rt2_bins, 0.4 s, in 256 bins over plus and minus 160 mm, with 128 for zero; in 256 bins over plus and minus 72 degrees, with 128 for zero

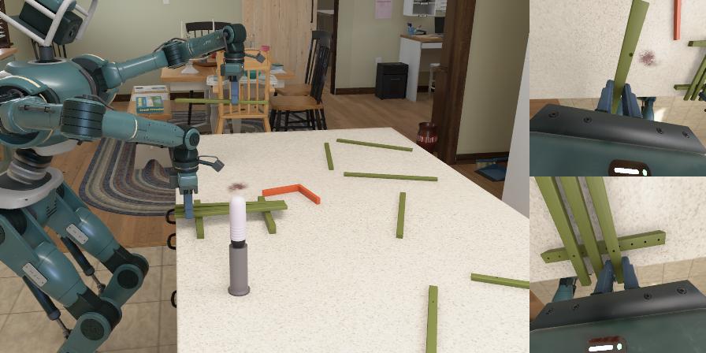R 457 -167 42, 0 0 -100, 31 -95 0, 17. L 520 265 261, 0 0 -100, 0 -100 0, 17. Base. Camera 794 -1459 622, -9 94 -34, 99 10 0

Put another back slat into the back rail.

0 128 129 125 128 129 128 254 128 128 128 128 128 128 255 128 128 128
